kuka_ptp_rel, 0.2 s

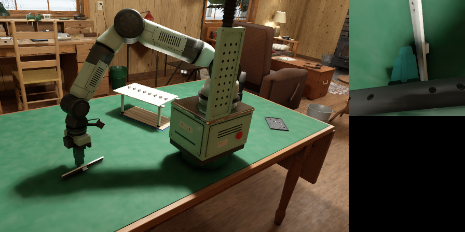R joints -52 66 26 89 -44 35 -1, 190 463 786, 0 0 -100, -98 -21 0, 0. Camera -661 738 1392, 69 -58 -42, -61 -79 8

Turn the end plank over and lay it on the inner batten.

PTP_REL {A1 0.43, A2 -1.01, A3 0.50, A4 0.39, A5 0.46, A6 0.78, A7 -0.44}
GRIP(40.0)
